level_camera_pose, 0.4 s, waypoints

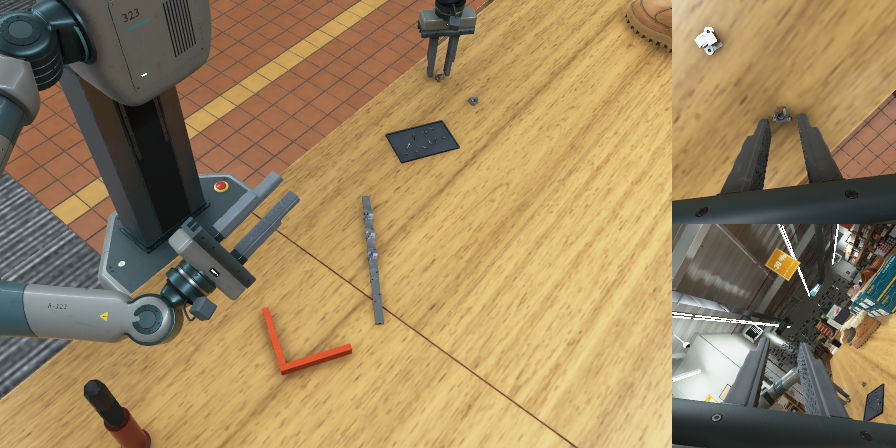R -77 685 590, 68 -33 65, 50 86 -9, 34. L 267 997 1267, 0 100 0, -99 0 -14, 33. Base. Camera 1020, 0 79 61, 100 0 0
R481671398568467565550586491034 L567749567500600500401500486033 B500500500

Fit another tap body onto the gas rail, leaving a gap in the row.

L567749567500600500401500486000
